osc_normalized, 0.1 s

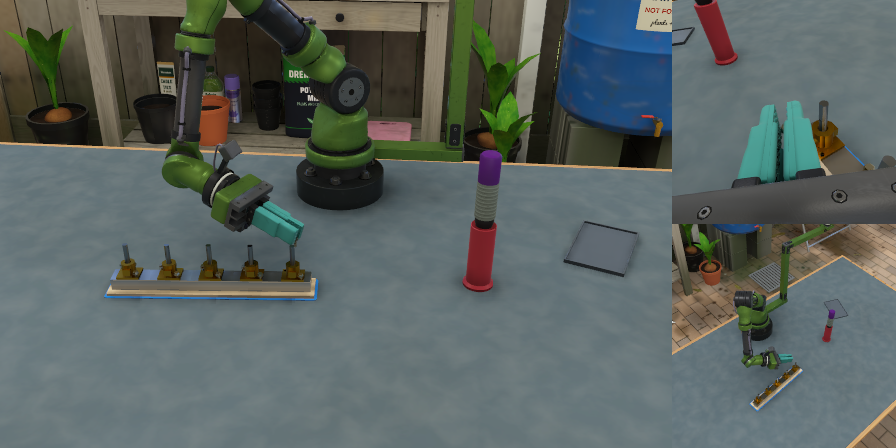R 308 -41 83, 37 88 -30, 93 -37 5, 8. Camera 1293 145 668, -86 -10 -50, -11 99 -1

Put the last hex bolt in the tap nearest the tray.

[0.036, -0.030, -0.025, 0.019, 0.019, -0.030, 1.00]
